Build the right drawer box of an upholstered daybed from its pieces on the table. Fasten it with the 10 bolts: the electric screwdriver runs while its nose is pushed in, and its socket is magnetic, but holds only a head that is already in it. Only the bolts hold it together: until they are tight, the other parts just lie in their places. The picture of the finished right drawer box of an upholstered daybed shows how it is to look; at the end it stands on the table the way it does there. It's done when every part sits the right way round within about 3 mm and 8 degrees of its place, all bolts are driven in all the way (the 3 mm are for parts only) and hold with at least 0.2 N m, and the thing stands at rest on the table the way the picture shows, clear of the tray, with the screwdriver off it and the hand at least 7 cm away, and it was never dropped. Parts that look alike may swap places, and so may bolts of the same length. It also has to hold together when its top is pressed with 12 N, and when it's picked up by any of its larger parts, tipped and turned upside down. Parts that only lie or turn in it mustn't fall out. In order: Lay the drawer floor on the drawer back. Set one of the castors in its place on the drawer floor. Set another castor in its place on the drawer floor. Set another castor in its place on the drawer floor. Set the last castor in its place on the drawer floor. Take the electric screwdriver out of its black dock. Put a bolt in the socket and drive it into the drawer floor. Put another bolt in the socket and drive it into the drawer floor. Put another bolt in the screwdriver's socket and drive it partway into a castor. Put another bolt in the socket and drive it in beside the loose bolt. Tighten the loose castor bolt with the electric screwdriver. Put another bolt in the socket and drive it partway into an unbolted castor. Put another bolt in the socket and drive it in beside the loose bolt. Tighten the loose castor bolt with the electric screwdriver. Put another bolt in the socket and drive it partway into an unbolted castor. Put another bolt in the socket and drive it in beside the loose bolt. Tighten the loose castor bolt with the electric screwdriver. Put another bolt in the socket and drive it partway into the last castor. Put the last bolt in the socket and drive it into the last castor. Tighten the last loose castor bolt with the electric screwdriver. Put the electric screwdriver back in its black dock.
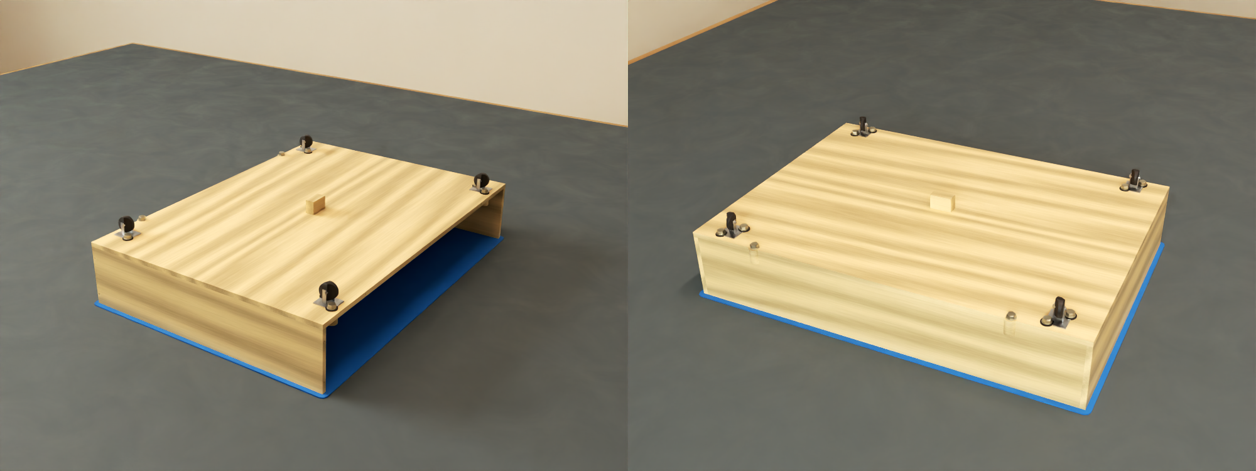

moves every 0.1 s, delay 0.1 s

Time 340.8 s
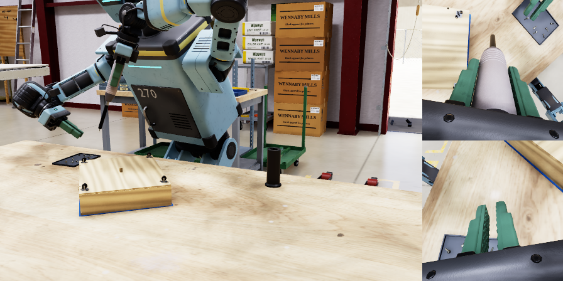C512 R389575602581558489487500401010e331555682 L423530582465594501483492598034e513471552

L525491469499493500500e535503508
Re498497500 L529490468499492500500e538503510
L531490469500492500500e538504511
L532490472500493500500e536506512
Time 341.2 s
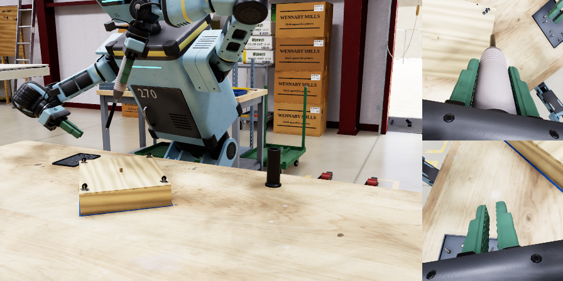C512 R389575602581558489487500401010e331555682 L434527568465594497473493596034e529472555

L534492474500493500500e535508513
L534493477500493500500e534510514
L534494480499494500500e531512514
L534496483499494499500e530515513
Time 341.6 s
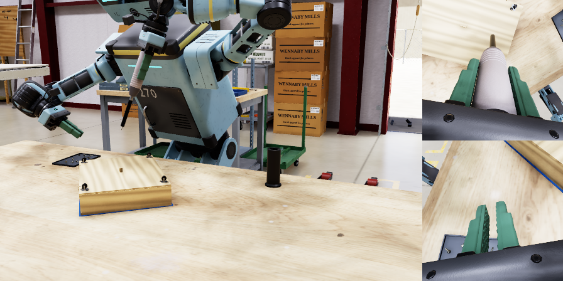C512 R389575602581558489487500401010e331554683 L449523556465593494462492592034e545476561

L534498486500495500500e528517512
L532501488500496500500e526519511
L529504491e522521510
L526506494e519523508
